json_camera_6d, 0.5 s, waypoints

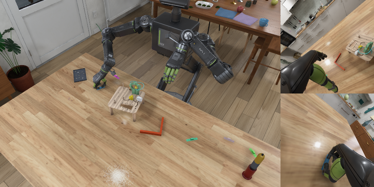R -295 -40 1628, 2 69 72, -86 37 -34, 6, tips 18 32 106, 18 61 108, 6 45 63, -10 43 56, -22 42 51. L 170 -106 1215, 2 70 71, 60 -58 55, 96, tips 15 12 123, 21 -106 124, 4 -106 125, -13 -107 122, -28 -104 102. Base. Camera 1890, -2 -70 -71
{"right": {"position": [-0.295, -0.040, 1.628], "rotation": [0.502, 0.616, -0.607, -0.865, 0.371, -0.338], "gripper": 0.006, "thumb": [0.018, 0.032, 0.106], "index": [0.018, 0.061, 0.108], "middle": [0.006, 0.045, 0.063], "ring": [-0.010, 0.043, 0.056], "little": [-0.022, 0.042, 0.051]}, "left": {"position": [0.170, -0.106, 1.215], "rotation": [-0.802, -0.413, 0.432, 0.597, -0.583, 0.551], "gripper": 0.096, "thumb": [0.015, 0.012, 0.123], "index": [0.021, -0.106, 0.124], "middle": [0.004, -0.106, 0.125], "ring": [-0.013, -0.107, 0.122], "little": [-0.028, -0.104, 0.102]}, "base": [0.000, 0.000, 0.000]}

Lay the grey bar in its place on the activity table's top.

{"right": {"position": [-0.274, -0.121, 1.500], "rotation": [0.663, 0.458, -0.592, -0.736, 0.541, -0.407], "gripper": 0.000, "thumb": [0.018, 0.036, 0.104], "index": [0.019, 0.055, 0.105], "middle": [0.006, 0.044, 0.063], "ring": [-0.011, 0.044, 0.055], "little": [-0.021, 0.041, 0.051]}, "left": {"position": [0.170, -0.106, 1.215], "rotation": [-0.802, -0.414, 0.431, 0.597, -0.583, 0.551], "gripper": 0.096, "thumb": [0.015, 0.012, 0.123], "index": [0.021, -0.106, 0.124], "middle": [0.004, -0.106, 0.125], "ring": [-0.013, -0.107, 0.122], "little": [-0.028, -0.104, 0.102]}, "base": [0.000, 0.000, 0.000]}
